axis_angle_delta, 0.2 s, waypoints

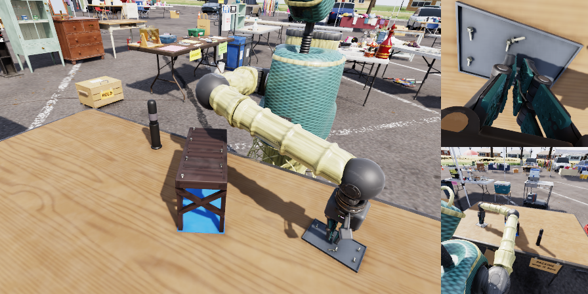R 707 275 39, -25 6 -97, -23 -97 1, 8. Base. Camera 1244 162 564, -77 -36 -53, -45 89 5

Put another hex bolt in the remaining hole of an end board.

position: 0.6 1.0 -0.3; gripper: 0.9
